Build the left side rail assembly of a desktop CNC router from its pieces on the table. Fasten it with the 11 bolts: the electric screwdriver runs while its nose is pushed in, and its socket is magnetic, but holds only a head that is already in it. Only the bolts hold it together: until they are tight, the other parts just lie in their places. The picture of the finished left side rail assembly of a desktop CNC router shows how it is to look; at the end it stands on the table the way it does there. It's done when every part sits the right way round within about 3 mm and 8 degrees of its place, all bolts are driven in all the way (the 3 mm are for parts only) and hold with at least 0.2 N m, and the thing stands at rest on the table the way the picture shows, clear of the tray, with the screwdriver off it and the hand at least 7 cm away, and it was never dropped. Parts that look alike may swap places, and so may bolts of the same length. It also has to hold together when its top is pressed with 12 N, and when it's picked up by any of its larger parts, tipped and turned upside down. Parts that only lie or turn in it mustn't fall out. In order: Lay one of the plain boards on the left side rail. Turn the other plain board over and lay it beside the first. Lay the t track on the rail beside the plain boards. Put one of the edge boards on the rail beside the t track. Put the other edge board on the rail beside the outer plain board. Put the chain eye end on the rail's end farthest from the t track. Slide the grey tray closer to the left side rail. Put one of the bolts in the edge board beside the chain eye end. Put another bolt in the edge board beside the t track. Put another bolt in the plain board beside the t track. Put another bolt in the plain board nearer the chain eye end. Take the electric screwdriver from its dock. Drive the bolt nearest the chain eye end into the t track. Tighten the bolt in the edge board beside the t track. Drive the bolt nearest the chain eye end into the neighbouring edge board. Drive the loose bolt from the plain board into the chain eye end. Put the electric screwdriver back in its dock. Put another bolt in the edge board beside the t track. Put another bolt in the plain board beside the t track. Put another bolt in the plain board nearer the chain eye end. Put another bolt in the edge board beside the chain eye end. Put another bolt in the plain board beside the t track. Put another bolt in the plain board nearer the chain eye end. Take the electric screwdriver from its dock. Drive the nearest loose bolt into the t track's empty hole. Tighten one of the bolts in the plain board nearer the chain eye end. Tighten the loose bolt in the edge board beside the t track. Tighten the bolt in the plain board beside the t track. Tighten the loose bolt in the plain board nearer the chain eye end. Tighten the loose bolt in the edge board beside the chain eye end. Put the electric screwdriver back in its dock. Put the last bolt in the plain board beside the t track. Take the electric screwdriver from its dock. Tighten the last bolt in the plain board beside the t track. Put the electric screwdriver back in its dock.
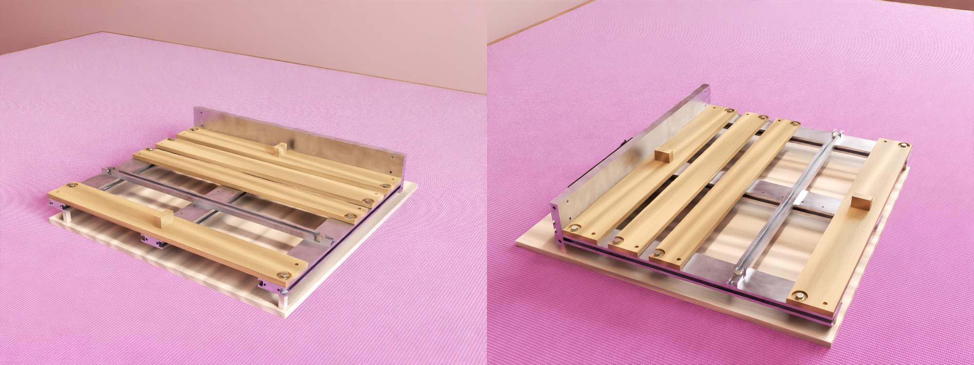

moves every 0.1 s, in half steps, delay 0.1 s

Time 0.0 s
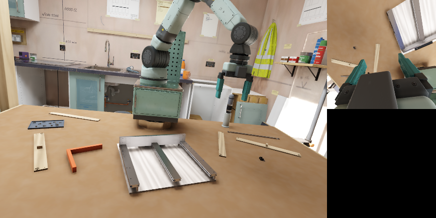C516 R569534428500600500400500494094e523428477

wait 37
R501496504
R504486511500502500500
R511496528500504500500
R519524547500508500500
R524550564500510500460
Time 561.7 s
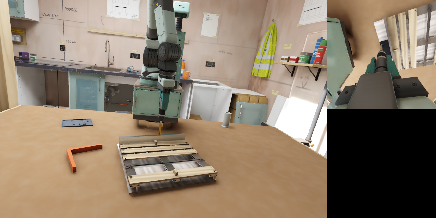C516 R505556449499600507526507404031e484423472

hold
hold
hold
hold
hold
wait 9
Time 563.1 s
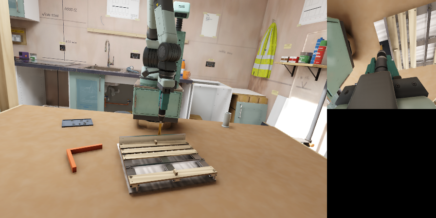C516 R504556449499600507526507404031e484423472

hold
hold
hold
hold
hold
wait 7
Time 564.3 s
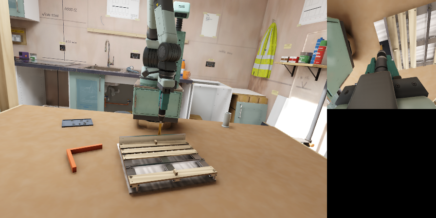C516 R504556449499600507526507404031e484423472

hold
hold
hold
hold
hold
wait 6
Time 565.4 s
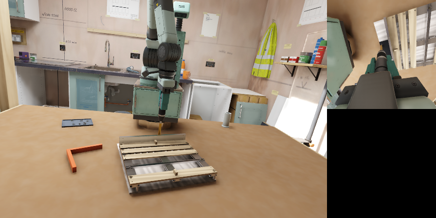C516 R504556449499600507526507404031e484423472

hold
hold
hold
hold
hold
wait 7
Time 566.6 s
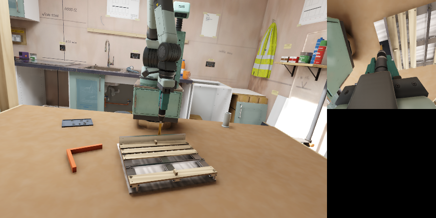C516 R504556449499600507526507404031e484423472

hold
hold
hold
hold
hold
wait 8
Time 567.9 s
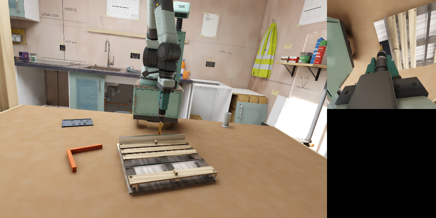C516 R504556449499600507526507404031e484423472

hold
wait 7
R500500500
R502508499
R504514501
R504510501
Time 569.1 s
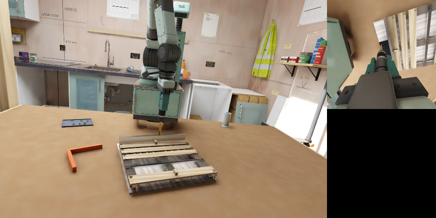C516 R505557449499600507526507404031e484424471

hold
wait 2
R500500500
hold
hold
R498498501
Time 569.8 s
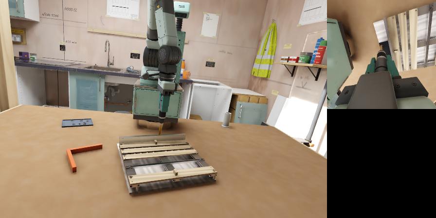C516 R505558449499600507526507404031e485425469

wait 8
R500500500
hold
hold
R500500500
hold
hold
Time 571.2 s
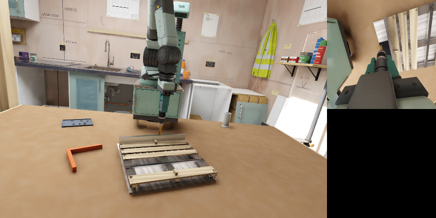C516 R505559449499600507526507404031e485425469

hold
R500500500
hold
hold
hold
R500500500
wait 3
R500500500
hold
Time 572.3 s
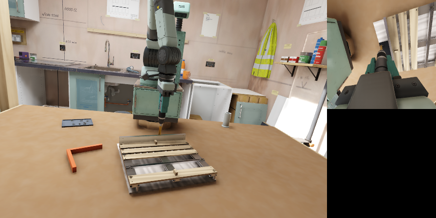C516 R505559449499600507526507404031e485425469

hold
hold
hold
R500500500
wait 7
R500500500
hold
hold
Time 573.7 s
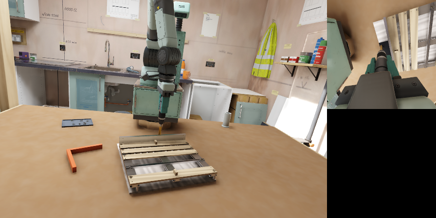C516 R505560449499600507526507404031e486425468

R500500500
hold
hold
hold
hold
R500500500
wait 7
R500500500
hold
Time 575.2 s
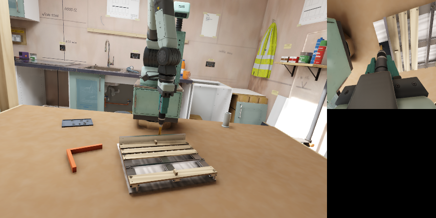C516 R505560449499600507526507404031e486425468

hold
hold
hold
hold
hold
hold
hold
hold
R500500500
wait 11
R500500500
R502500499
hold
R502500501
R501500502500500500500
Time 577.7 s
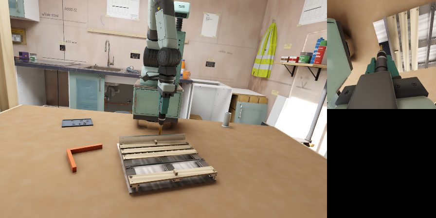C516 R505560449499600507526507404031e486426467

hold
R498502501
hold
R498500501
R498500499
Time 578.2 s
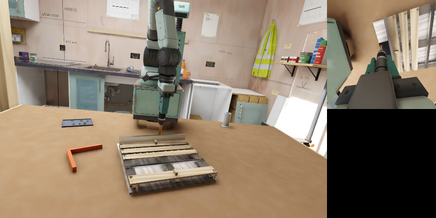C516 R505560449499600507526507404031e486426467

hold
R499500498
R501500498
hold
R502500499
